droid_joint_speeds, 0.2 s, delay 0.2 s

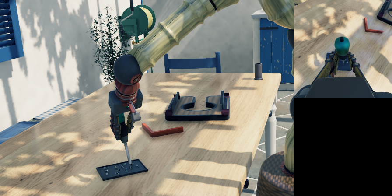R joints -29 4 30 92 -44 57 99, 596 133 135, 35 -47 -81, -71 -70 9, 30. Torso joints 13. Base. Camera 21 1320 591, 36 -89 -26, -93 -36 -8

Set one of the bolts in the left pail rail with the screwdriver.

[0.64, 0.41, -0.22, -0.41, 1.19, 0.29, -1.10, 1.00, 0.000, 0.000, 0.000, 0.00]
